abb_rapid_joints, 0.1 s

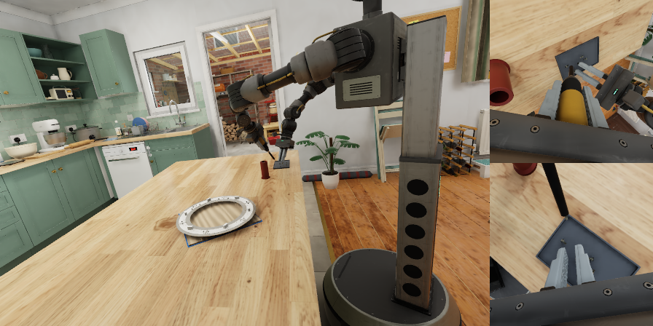R joints 79 20 -123 81 -26 4 -106, 557 -85 41, 8 46 -88, 98 -20 -2, 13. L joints 77 16 -90 67 -60 17 -38, 585 31 156, -11 -55 -83, 3 -84 55, 30. Torso joints 796. Base. Camera -186 1061 440, 65 -71 -28, -76 -63 -15
T_ROB_R: MoveAbsJ [79.3,20.2,-122.8,81.0,-26.1,4.4,-106.2], vmax, fine, tool0;
T_ROB_R: g_MoveTo 13.0;
T_ROB_L: MoveAbsJ [77.2,16.3,-90.3,67.2,-59.8,16.6,-38.5], vmax, fine, tool0;
T_ROB_L: g_MoveTo 30.2;
Set_torso [796.3];
Set_base [0.0,0.0,0.0];

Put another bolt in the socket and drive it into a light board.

T_ROB_R: MoveAbsJ [82.3,14.3,-125.3,78.5,-35.6,3.9,-99.7], vmax, fine, tool0;
T_ROB_L: MoveAbsJ [79.9,18.1,-92.5,64.1,-62.3,19.6,-42.2], vmax, fine, tool0;
T_ROB_L: g_MoveTo 1.3;
Set_torso [795.3];
